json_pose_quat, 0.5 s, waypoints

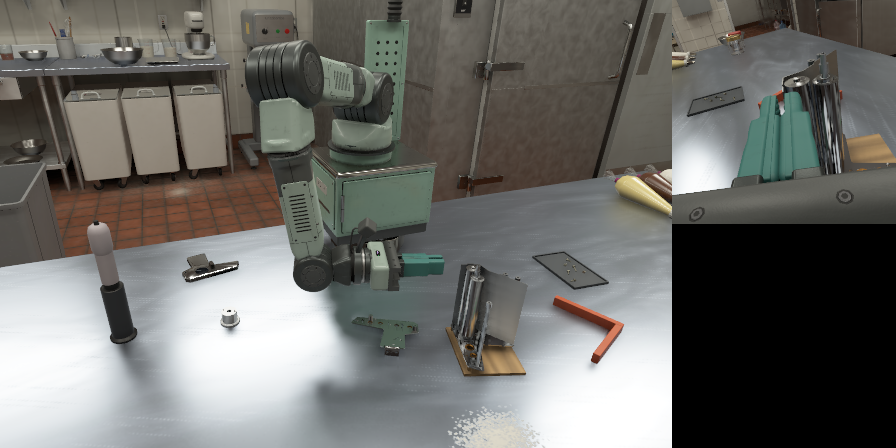R 380 -41 151, 32 95 0, 95 -32 -1, 4. Camera 975 -466 579, -84 32 -44, 35 94 1
{"arm": {"position": [0.380, -0.041, 0.151], "rotation": [0.416, -0.576, -0.408, -0.573], "gripper": 0.004}}

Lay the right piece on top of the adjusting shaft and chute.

{"arm": {"position": [0.378, -0.046, 0.156], "rotation": [0.417, -0.575, -0.408, -0.574], "gripper": 0.024}}
